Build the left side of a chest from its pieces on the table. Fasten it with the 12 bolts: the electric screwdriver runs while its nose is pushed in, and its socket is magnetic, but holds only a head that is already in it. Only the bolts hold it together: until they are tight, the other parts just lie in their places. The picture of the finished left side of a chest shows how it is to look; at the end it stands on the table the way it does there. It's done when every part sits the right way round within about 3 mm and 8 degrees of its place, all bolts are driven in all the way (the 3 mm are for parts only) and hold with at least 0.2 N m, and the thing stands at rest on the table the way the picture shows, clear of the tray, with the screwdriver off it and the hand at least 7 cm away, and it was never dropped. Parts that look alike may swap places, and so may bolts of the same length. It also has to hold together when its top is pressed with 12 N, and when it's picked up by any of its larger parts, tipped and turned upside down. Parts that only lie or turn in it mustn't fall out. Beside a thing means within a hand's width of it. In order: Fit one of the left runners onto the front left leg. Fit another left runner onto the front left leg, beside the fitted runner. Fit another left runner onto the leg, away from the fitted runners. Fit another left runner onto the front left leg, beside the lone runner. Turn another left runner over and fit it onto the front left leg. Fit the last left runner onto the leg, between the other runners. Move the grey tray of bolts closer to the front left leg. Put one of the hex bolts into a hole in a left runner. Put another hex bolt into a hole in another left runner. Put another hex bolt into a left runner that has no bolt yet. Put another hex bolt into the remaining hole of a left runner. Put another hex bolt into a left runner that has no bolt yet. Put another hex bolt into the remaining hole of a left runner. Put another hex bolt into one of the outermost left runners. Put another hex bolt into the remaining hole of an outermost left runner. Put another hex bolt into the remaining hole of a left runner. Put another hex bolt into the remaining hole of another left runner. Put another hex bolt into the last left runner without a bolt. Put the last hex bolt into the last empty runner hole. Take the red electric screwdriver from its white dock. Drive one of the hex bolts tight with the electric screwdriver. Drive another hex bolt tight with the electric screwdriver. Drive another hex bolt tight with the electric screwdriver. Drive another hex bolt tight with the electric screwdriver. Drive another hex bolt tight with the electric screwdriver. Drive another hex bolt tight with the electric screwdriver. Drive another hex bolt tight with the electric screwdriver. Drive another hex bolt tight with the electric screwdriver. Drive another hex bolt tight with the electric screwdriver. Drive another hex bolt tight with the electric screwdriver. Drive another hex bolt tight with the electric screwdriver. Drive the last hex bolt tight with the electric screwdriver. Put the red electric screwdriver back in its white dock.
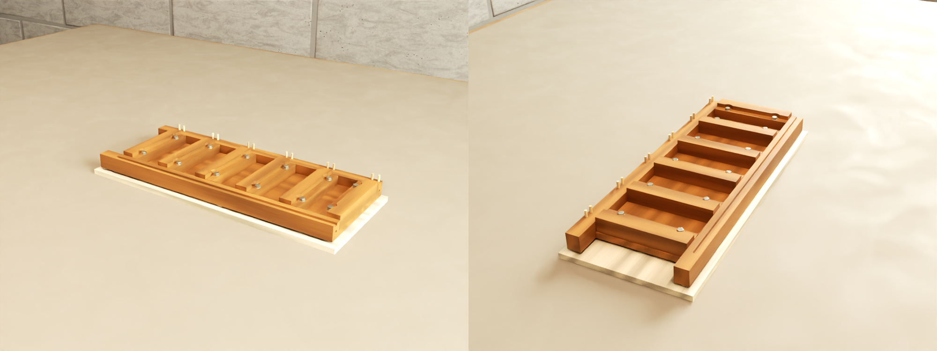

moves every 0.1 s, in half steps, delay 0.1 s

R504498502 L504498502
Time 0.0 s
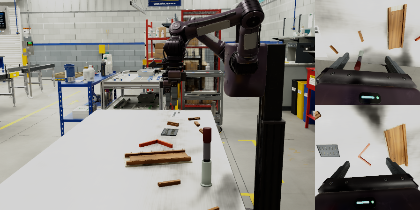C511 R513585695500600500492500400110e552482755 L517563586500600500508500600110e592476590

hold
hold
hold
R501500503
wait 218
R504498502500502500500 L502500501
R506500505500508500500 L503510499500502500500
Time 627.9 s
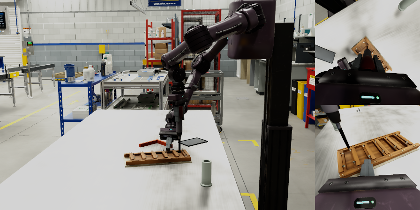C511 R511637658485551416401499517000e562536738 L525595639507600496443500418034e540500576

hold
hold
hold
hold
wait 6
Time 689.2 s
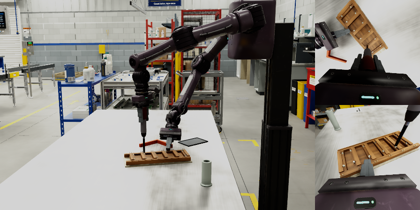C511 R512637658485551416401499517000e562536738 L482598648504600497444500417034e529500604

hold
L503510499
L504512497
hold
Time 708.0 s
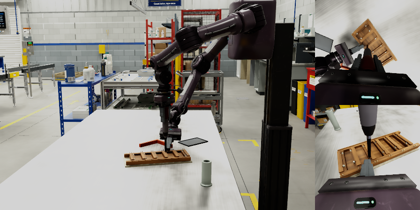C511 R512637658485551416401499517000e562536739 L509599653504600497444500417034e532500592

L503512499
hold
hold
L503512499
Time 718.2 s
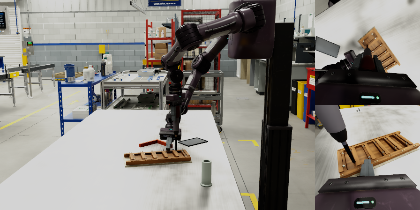C511 R512637658485551416401499517000e562536738 L522598655503600498443500418034e532498591

L503510499
hold
L503510499
hold
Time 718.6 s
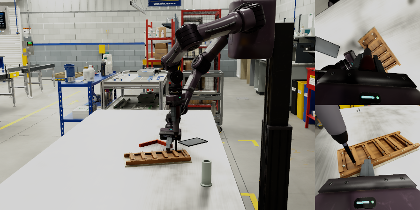C511 R512637658485551416401499517000e562536738 L522599655503600498443500418034e532498591

L504512497
hold
L504512497
hold
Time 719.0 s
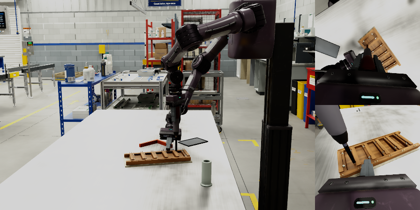C511 R512637658485551416401499517000e562536738 L522599655503600498443500418034e532498591

L503512499
hold
L504514497
hold
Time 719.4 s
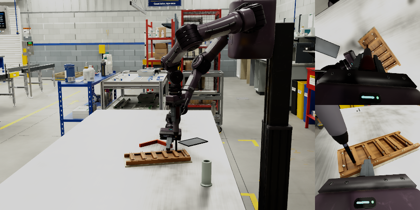C511 R512637658485551416401499517000e562536738 L522599655503600497443500418034e532498592

L504512497
hold
hold
L504512497
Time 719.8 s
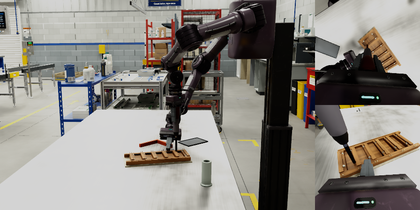C511 R512637658485551416401499517000e562536738 L522599655503600497443500418034e532499591

hold
L504514497
hold
hold
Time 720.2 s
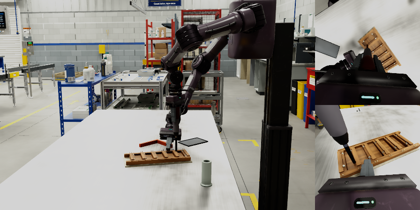C511 R512637658485551416401499517000e562536738 L522599655503600498443500418034e532499591

hold
hold
hold
hold
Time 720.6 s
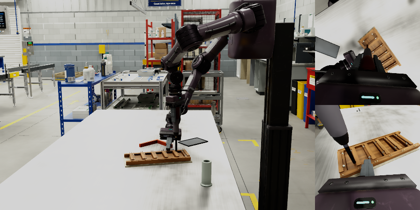C511 R512637658485551416401499517000e562536738 L522599655503600498443500418034e532499591

hold
L504512497
L504514497
hold
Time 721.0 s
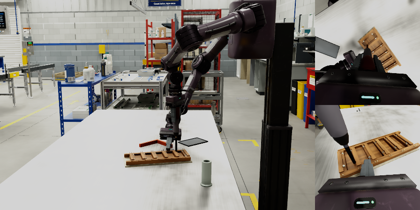C511 R512637658485551416401499517000e562536738 L522600655503600498443500418034e532499591

hold
hold
hold
hold
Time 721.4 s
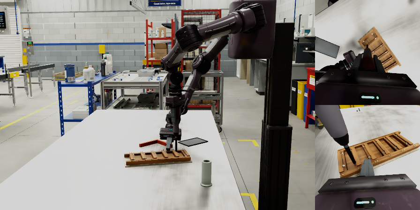C511 R512637658485551416401499517000e562536738 L522600655503600498443500418034e532499591

hold
hold
hold
L503512499
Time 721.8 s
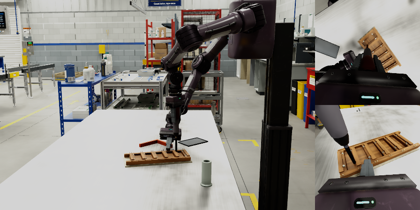C511 R512637658485551416401499517000e562536738 L522600655503600498443500418034e532499591

hold
L504514497
L504512497
hold
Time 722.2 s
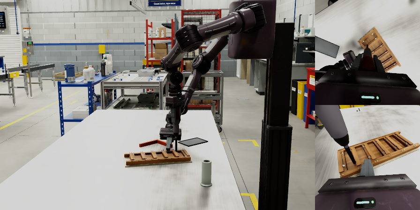C511 R512637658485551416401499517000e562536738 L522600655503600497444500417035e532499592

hold
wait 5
L504510497
L504504497
L504494497
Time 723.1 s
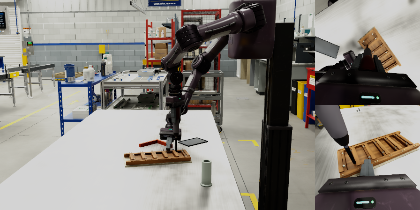C511 R512637658485551416401499517000e562536738 L522600655503600498443500418035e532499591

L503480499
L509476500
L521474503500500500500
L530482506
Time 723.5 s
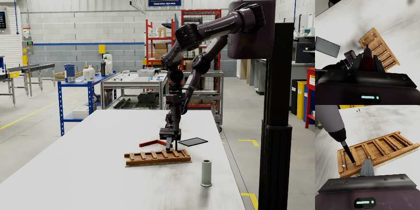C511 R511637658485551415401499517000e562536738 L523597655503600498444500417035e532498590

L534492508
L530500506
L519504502
L508502502
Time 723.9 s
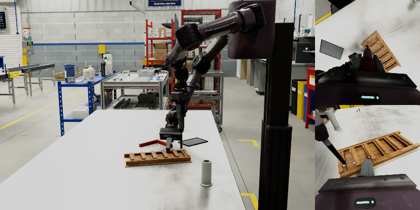C511 R511637658485551416401499517000e562536738 L529595656503600498443500418035e532498590

hold
hold
hold
hold
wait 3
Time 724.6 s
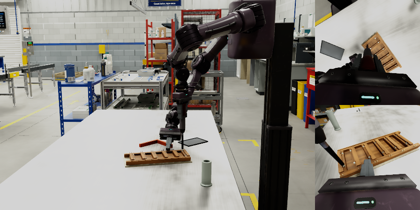C511 R511637658485551416401499517000e562536738 L530596656503600498443500418035e532498590

hold
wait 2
L500502500
L500508500
L500510500
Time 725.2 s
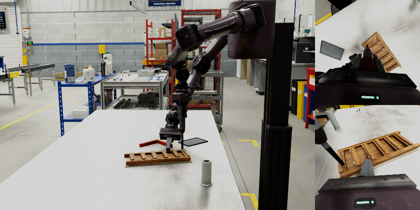C511 R511637658485551416401499517000e562536738 L530596656503600498443500418035e532499590

L502510501
L501512498
L501510498
L501508498
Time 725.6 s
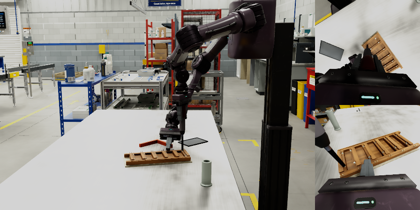C511 R512637658485551416401499517000e562536738 L530598656503600498443500418035e533499591

L501508498
L501510498
L501510498
hold
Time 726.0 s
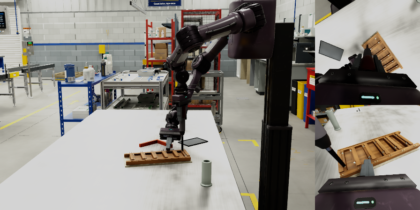C511 R512637658485551416401499517000e562536738 L530598656503600498443500417035e533500591

L501510498
L501512498
hold
L504512497501500503500
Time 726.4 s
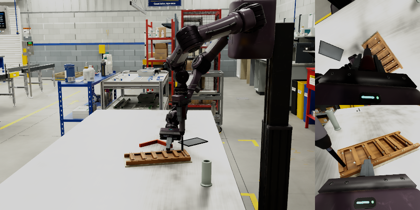C511 R512637658485551416401499517000e562536738 L529599656504600498444500417035e533500591

hold
hold
L501512498
hold
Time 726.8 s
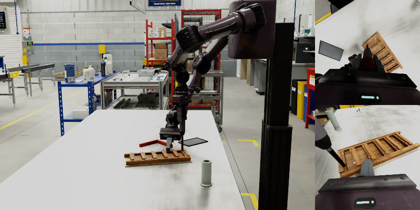C511 R512637658485551416401499517000e562536738 L530599656503600498443500418035e533500591

hold
hold
L501512498
hold
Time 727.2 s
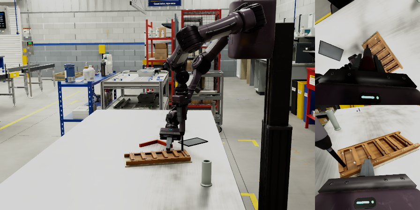C511 R512637658485551416401499517000e562536738 L530599656503600498443500418035e533500591

hold
L501512498
hold
L503512499
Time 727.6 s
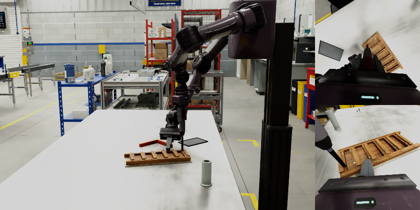C511 R512637658485551416401499517000e562536738 L530599656503600498443500418035e533500591

hold
L501512498
L501512498
hold
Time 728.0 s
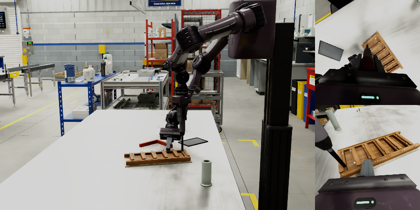C511 R512637658485551416401499517000e562536738 L530599656503600498443500418035e533500591

L501514498
hold
L503512499
hold
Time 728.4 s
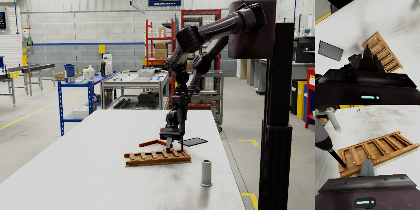C511 R512637658485551416401499517000e562536738 L530600656503600498443500418035e533500591

hold
L501512498
hold
hold
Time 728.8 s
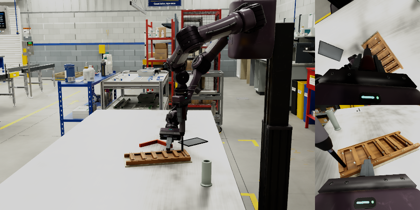C511 R512637658485551416401499517000e562536738 L530600656503600498443500418035e533500591

L501512498
hold
hold
L503512499
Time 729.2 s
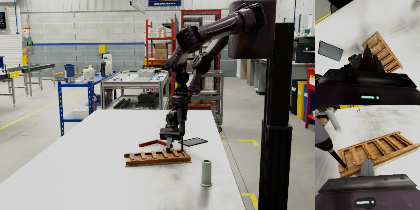C511 R512637658485551416401499517000e562536738 L530600656503600498443500418035e533501591

hold
L501512498
L501512498
hold
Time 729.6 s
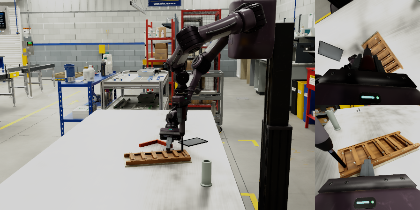C511 R512637658485551416401499517000e562536738 L530600656503600498443500418035e533501591

hold
L501512498
hold
hold
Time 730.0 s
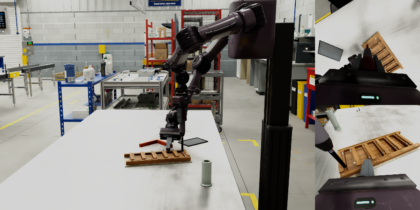C511 R512637658485551416401499517000e562536738 L530600656503600498443500418035e533501591

hold
Le543580481
hold
hold
L502512496
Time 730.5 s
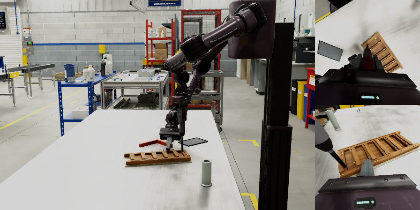C511 R512637658485551416401499517000e563536737 L530600657503600498443500418035e538510589

hold
hold
hold
hold
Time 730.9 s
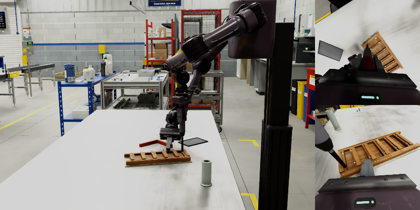C511 R512637658485551416401499517000e563536737 L530600656503600498443500418035e538510588

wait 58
L501510498
L501508498e495494502
L501502498
L501496498e492484503
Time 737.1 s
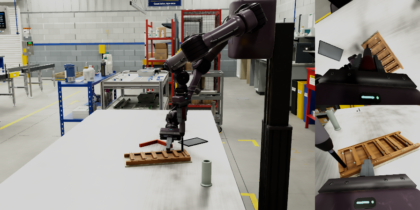C511 R512637658485551416401499517000e562536738 L529600656503600498443500418035e537509588

L504488497
L504482497e491478500
R505504503 L505476489e487468494
R507500504 L505470480e489458486
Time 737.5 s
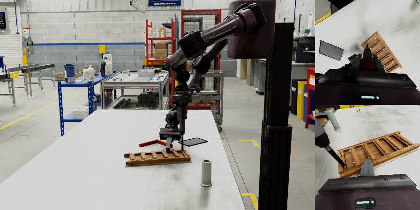C511 R511637658485551416401499517000e562536738 L530597656503600498443500417035e536506588

R506492505 L510468465e496450471
R505482507 L513468451e503442462
R505470513 L515468436
R507462521 L518468426
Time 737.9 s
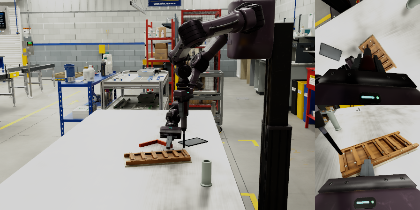C511 R512635659485553416402499517000e561534742 L531592648502600498443500418035e535495582

R509454536 L519470420e545470426
R511446550 L520470418
R512444557 L522472419
R514446558 L522474419
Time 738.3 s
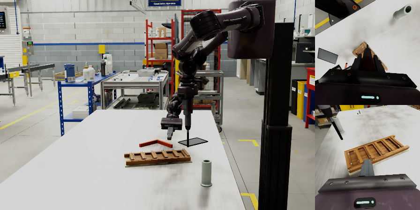C511 R514624668485553417402499518000e559526756 L535584629502600499443500418035e545488565

R510454552 L522474419
R508464544 L522474417
R507474532 L523476416
R506482521 L523478416500500500500
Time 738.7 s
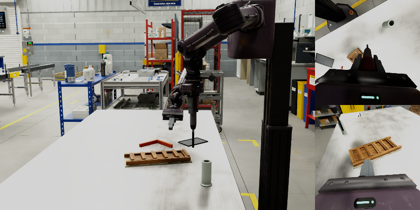C511 R516615679485553416402499518000e561517769 L539579610502600498443500418035e563483550

R504492511 L521480417
L519482416
L521484417
L524486418
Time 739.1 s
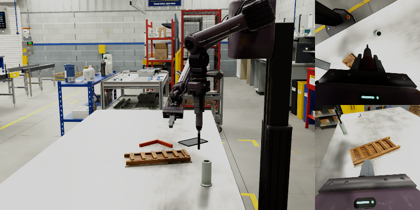C511 R516613680485553416402499517000e562515772 L543575591502600499443500418035e586480541

R502498501 L523492426499500502500
L518498435
L511502450
L508504466e521504502
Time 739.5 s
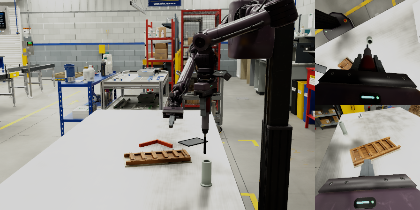C511 R516613680485553416401499517000e562515772 L547574574502600499443500418035e604478540

L506504483
L505504494
hold
hold
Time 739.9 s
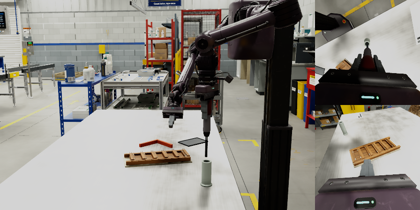C511 R516613680485553416401499517000e562515772 L548576571502600499443500418035e608479540

hold
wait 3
L501498503
L501502503
L504506502
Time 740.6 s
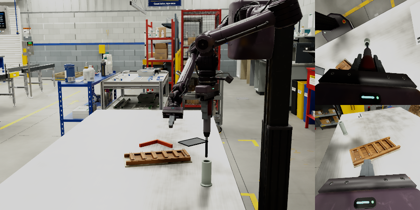C511 R516613680485553416402499517000e562515772 L548576571502600499443500418035e608479540

L504516502
L504526502502500501500
L504534502
L504540502
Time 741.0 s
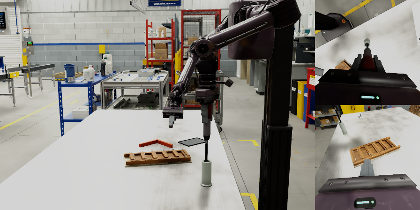C511 R516613680485553416402499517000e562515772 L548581571502600499443500418035e606479540

L503542504
L502544505
L501546503
L502546501
